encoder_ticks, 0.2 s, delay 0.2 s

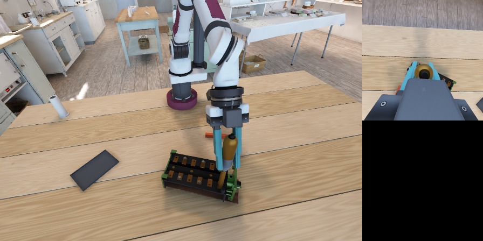R joints -3 33 84 -15 42 -2, 562 13 207, 46 -2 -89, -5 -100 0, 29. Camera 762 -117 539, -74 10 -66, 17 98 -4
2019,2425,3004,1875,2521,2020,29

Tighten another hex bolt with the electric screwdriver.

1997,2348,3081,1857,2524,2054,0
